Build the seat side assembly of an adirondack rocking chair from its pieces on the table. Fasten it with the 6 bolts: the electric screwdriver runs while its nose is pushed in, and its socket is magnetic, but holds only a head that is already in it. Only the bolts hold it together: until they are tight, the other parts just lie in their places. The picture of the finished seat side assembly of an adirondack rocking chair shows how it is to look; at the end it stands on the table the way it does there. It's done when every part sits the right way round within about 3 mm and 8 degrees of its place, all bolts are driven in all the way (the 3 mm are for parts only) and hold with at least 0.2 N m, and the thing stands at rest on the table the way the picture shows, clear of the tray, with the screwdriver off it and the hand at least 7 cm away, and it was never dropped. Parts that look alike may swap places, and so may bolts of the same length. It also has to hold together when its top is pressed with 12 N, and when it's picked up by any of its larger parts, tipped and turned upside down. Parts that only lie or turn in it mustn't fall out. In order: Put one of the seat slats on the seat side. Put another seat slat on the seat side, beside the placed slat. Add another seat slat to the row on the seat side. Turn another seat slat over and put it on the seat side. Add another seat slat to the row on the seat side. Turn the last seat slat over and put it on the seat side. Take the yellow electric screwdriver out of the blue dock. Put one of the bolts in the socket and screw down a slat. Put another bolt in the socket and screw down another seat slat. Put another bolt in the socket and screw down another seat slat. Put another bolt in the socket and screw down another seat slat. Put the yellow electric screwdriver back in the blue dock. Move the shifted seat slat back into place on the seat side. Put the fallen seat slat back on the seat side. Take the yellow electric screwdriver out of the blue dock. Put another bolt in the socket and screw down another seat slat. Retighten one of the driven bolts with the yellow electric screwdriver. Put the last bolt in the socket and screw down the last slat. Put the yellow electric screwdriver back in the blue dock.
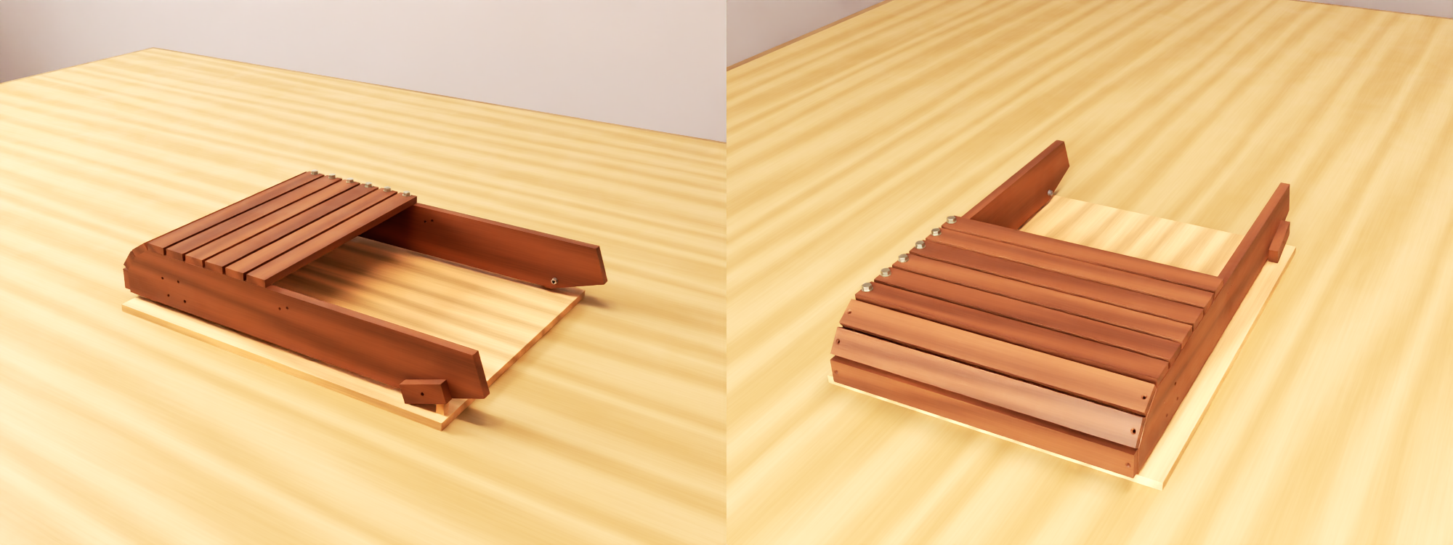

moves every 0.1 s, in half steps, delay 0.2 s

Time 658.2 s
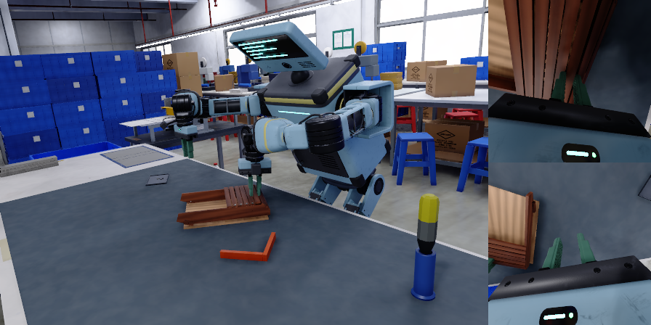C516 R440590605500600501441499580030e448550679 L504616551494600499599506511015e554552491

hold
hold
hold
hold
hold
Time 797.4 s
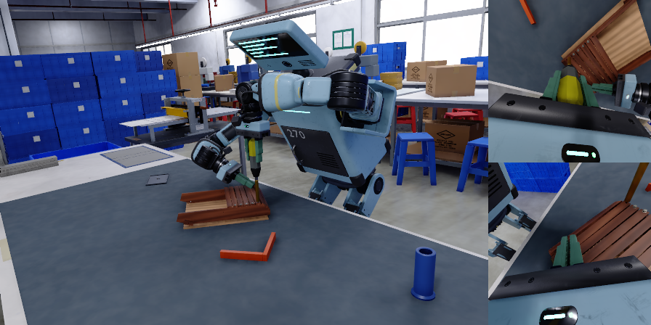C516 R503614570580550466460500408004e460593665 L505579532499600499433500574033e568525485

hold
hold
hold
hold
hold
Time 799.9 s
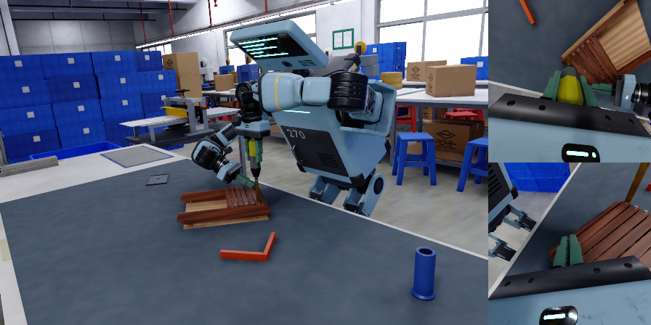C516 R503613570580550466460500408004e460593665 L505579532499600500433500574033e568525485

hold
hold
hold
hold
hold
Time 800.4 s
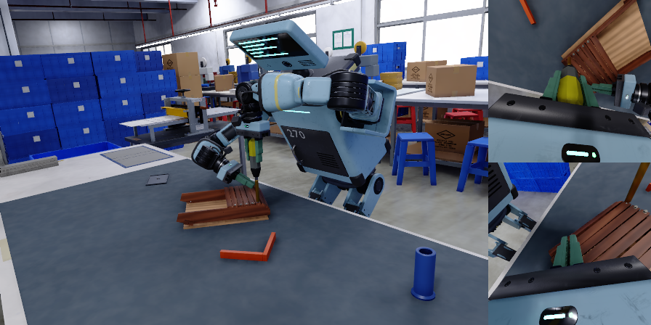C516 R503613570580550466460500408004e460593665 L505579532499600500433500574033e568525485

hold
hold
hold
hold
hold
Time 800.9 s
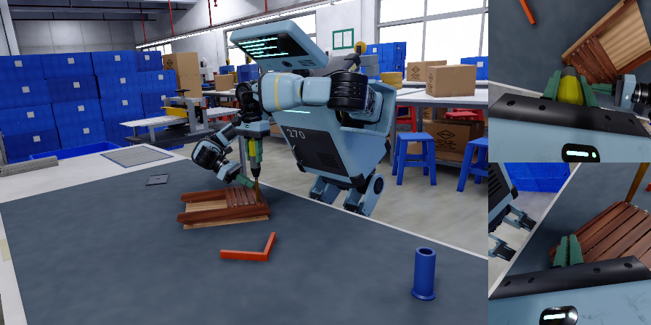C516 R503613570580550466460500408004e460593665 L505579532499600500433500574033e568525485

hold
hold
hold
hold
hold
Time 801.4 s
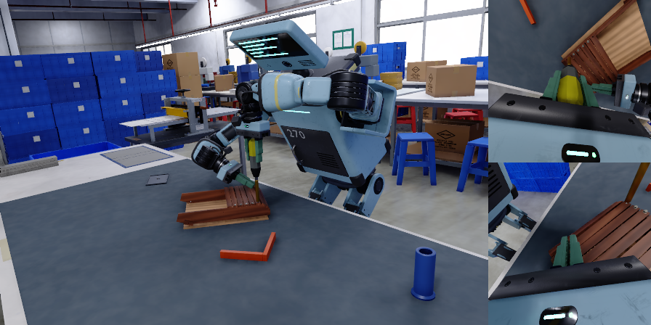C516 R503613570580550466460500408004e460593665 L505579532499600500433500574033e568525485

hold
hold
hold
hold
hold
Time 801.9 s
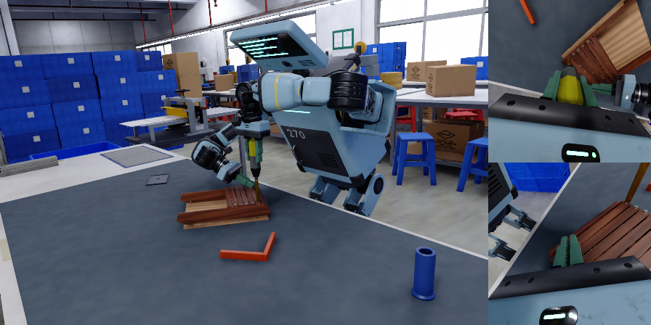C516 R503613570580550466460500408004e460593665 L505579532499600500433500574033e568525485

hold
hold
hold
hold
hold
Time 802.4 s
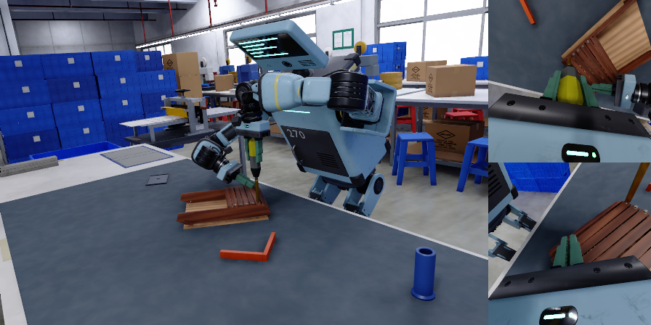C516 R503613570580550466460500408004e460593665 L505579532499600500433500574033e568525485

hold
hold
hold
hold
hold
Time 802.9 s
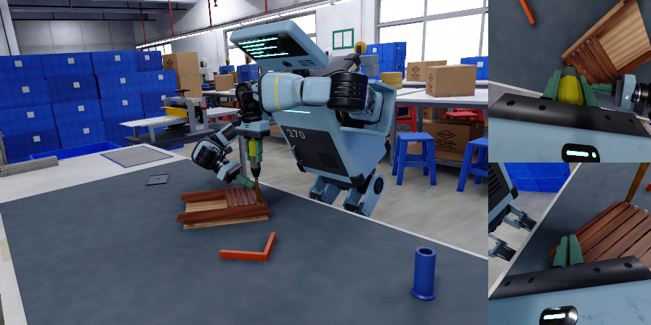C516 R503613570580550466460500408004e460593665 L505579532499600500433500574033e568525485

hold
hold
L502504500
R502504500 L502506500
R502506502 L502508500
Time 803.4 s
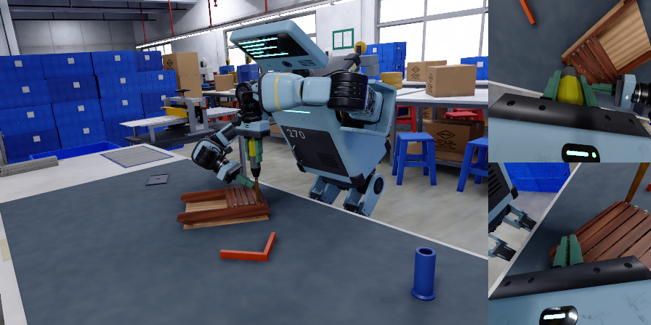C516 R503613570580550466460500408004e460593665 L505579532499600500433500574033e568525485

L500510500
R502506502 L500512500
R504504501
L500510500
L500510500
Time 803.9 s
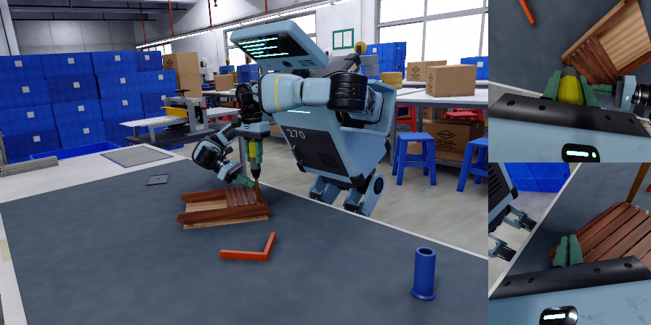C516 R504614570580550466460500408004e460593665 L505580532499600499433500574033e567525485

hold
L500510498
hold
L500510500
hold
